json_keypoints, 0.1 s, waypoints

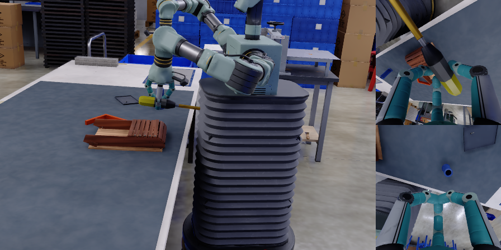R 371 -292 272, 0 0 -100, -36 -93 0, 0, tips 0 -5 132, 5 3 132, -6 3 131. L 422 336 234, 5 -31 -95, 10 95 -31, 27, tips 0 30 147, 10 -13 143, -13 -12 142. Base. Camera 489 1777 652, -11 -94 -33, -99 10 5
{"right": {"points": [370.8, -292.4, 391.6, 374.9, -283.0, 271.6, 367.7, -301.6, 271.6], "thumb": [0.0, -5.3, 131.6], "index": [4.7, 2.8, 131.7], "middle": [-6.0, 3.2, 131.4]}, "left": {"points": [416.1, 373.4, 347.5, 424.4, 358.2, 226.4, 419.4, 313.6, 240.9], "thumb": [0.0, 30.3, 147.1], "index": [9.8, -12.8, 143.1], "middle": [-13.3, -12.4, 141.9]}, "base": [0.0, 0.0, 0.000]}

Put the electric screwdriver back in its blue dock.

{"right": {"points": [369.9, -294.2, 391.0, 377.1, -276.0, 271.3, 364.1, -309.6, 270.8], "thumb": [0.0, 10.3, 117.7], "index": [-17.1, -10.1, 108.4], "middle": [15.2, -8.8, 109.8]}, "left": {"points": [414.2, 375.6, 346.1, 428.6, 330.9, 234.5, 418.5, 303.2, 249.1], "thumb": [0.0, 7.2, 137.8], "index": [0.6, 5.6, 133.2], "middle": [-6.5, -2.2, 137.1]}, "base": [-0.4, 0.0, 0.000]}
